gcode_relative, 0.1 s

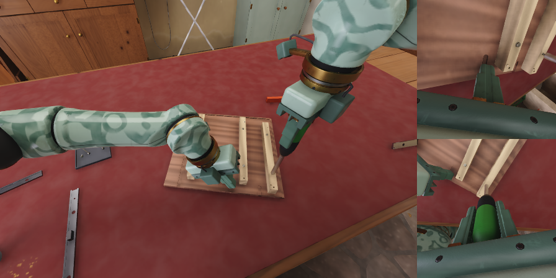R 422 -203 941, 0 0 -100, 50 -87 0, 30. L 416 -94 782, -15 -48 -87, -26 -83 50, 0. Base. Head -8 50. Camera 217 -10 1206, 64 -9 -77, -13 -99 0

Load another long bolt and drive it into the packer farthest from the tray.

T1 G91 G1 X0.0 Y0.0 Z0.0 A0.0 B0.0 C0.0 S20.3
